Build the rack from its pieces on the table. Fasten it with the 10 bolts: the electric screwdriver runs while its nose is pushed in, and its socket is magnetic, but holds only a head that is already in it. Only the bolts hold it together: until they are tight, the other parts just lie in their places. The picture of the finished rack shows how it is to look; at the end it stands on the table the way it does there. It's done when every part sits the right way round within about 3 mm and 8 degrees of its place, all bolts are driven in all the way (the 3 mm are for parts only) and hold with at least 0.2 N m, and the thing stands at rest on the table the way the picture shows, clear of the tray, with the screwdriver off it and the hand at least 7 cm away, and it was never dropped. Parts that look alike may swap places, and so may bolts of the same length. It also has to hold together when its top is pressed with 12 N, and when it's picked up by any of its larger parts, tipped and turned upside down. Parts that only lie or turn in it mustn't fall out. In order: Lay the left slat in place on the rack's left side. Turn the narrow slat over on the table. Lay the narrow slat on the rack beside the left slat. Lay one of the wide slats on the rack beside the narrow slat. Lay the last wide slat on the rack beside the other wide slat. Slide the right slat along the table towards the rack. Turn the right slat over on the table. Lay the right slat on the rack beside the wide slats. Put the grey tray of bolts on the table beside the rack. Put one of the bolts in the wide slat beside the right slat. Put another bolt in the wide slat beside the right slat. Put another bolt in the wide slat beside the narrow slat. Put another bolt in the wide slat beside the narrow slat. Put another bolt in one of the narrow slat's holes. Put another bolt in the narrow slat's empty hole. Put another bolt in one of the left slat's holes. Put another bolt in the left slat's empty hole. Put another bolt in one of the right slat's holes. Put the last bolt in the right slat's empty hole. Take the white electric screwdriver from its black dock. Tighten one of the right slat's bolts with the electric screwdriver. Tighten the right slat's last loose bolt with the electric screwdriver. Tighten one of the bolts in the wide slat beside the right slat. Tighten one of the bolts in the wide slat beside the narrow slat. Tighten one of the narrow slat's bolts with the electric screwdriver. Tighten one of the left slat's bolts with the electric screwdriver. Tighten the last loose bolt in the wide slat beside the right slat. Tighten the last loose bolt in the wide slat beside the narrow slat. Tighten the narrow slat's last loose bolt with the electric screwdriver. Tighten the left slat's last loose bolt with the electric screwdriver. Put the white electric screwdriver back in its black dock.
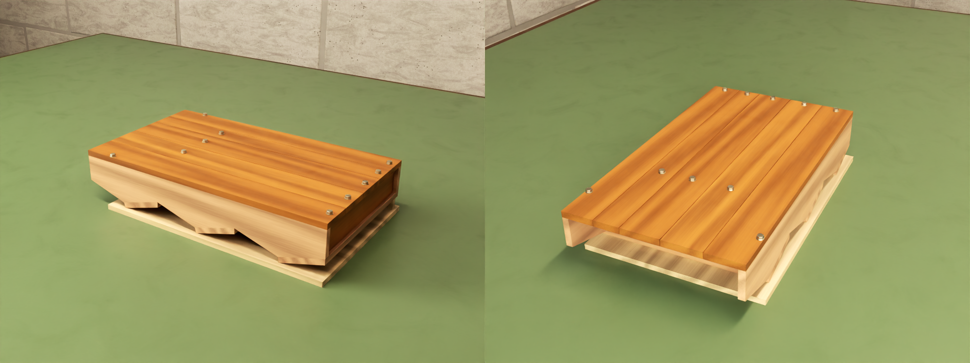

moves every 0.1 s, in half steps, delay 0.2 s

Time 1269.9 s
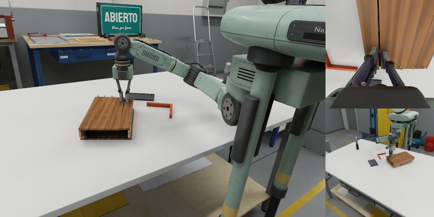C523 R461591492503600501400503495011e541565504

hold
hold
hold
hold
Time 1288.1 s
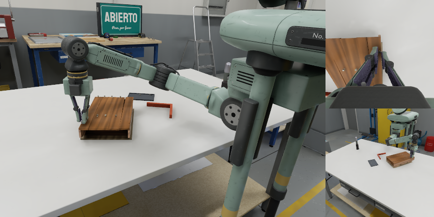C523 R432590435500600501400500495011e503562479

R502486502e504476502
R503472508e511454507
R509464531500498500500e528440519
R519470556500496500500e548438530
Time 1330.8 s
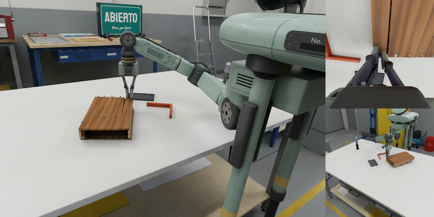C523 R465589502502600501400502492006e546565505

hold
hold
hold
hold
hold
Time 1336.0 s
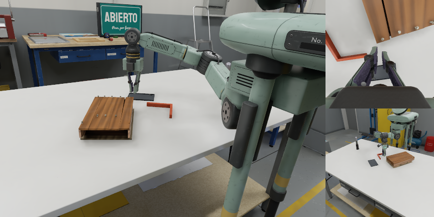C523 R470588516502600500405502532011e556549505

R516514544500536502500
R516512546500538500500e512500501
R516512544500538500500
R516510544502538500500
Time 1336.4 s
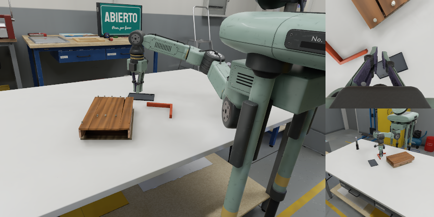C523 R473590524501600500416501554011e558549505

R518510544502538500500
R516510544500536500500
R516512544500536500500
R514512543502536500500e504500500
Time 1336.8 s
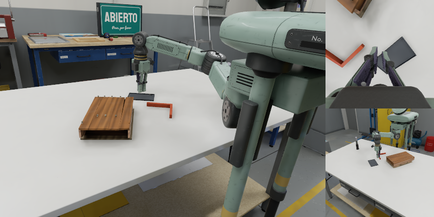C523 R477593533501600500434501575011e560550505

R516512544502538500500
R516512544500538500500
R518516546500536502500
R520518548502536502500
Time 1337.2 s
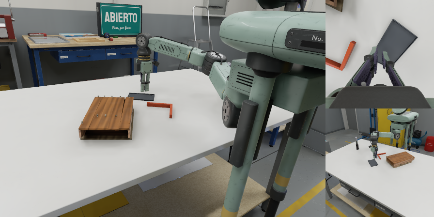C523 R480595542501600499457501590011e560551506

R518518546502536500500
R514518541502536500500e492502499
R511520537500538500500
R510522529500532500500
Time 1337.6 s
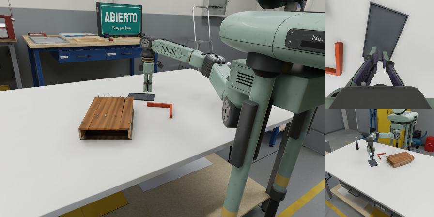C523 R484599552500600500482500598011e560553506

R506524519502518500500
R505524512502506500500
hold
hold
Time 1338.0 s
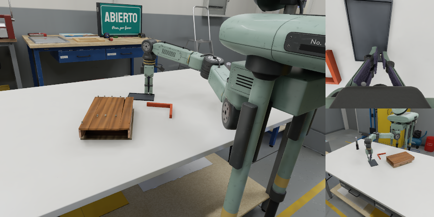C523 R485604556500600500497500600011e559555506

hold
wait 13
R500500500500500500489
hold
hold
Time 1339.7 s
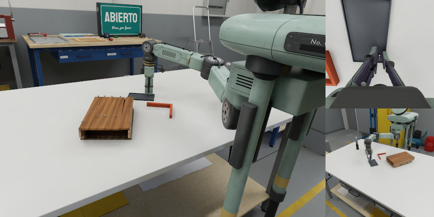C523 R485604557500600500497500600011e559556506

hold
hold
R500504500
R500506500
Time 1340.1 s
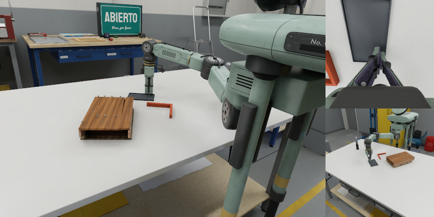C523 R485604557500600500497500600000e559556506

R500508500
R500506500
R500504500
hold
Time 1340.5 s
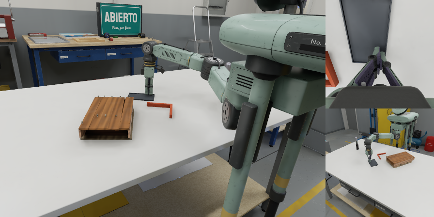C523 R485605557500600500497500600000e559556506

hold
hold
Re492564505
hold
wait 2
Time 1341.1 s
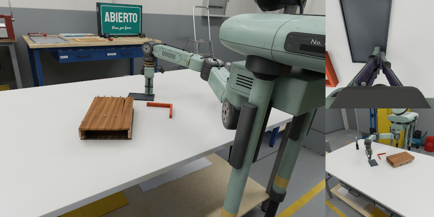C523 R485605556500600500497500600000e558564507

hold
hold
hold
R500504500500492500500
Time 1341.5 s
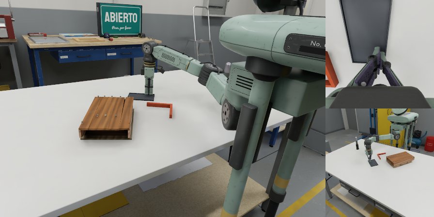C523 R485605557500600500497500600000e558564507

R500504498500480500500
R500502498500470500500
R500502498500464500500
R500504498500462500500
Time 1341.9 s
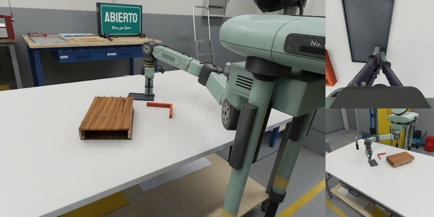C523 R485606556500600500488500599000e558564507

R500504498500462500500
R500502498498464500500
R500504498498464500500
R498504498500474500500
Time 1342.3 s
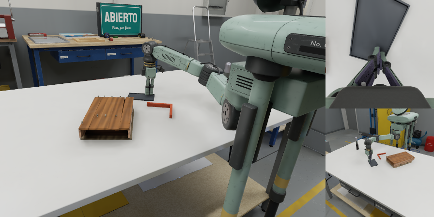C523 R485605556500600500462500592000e559565507

R492504495500486500500
R489502493
R489502493
R492502495
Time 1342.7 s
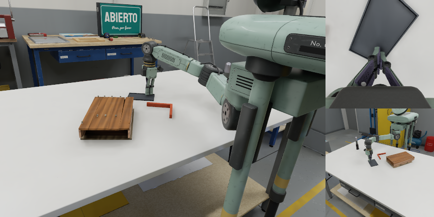C523 R485605555500600500448500585000e558565507

hold
hold
R498502498
hold
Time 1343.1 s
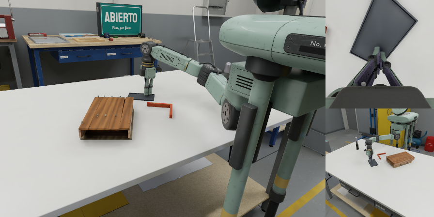C523 R483605555500600500448500585000e557565507

R498502500500500500507
R498500500
R498494500500500500514
R498490500500500502505
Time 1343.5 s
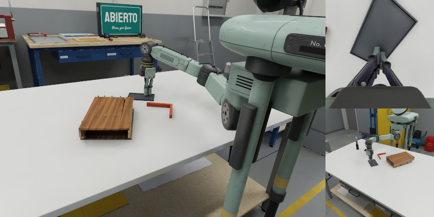C523 R483605554500600500448500585000e557565507

R500488500
R502492500
hold
hold
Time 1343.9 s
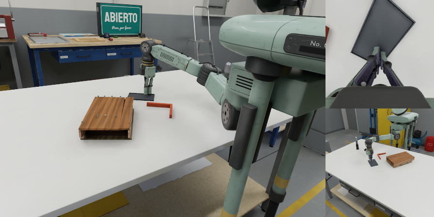C523 R483604554500600500448500585010e557564507

hold
hold
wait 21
R500502502500490500500
R502502502500482500500
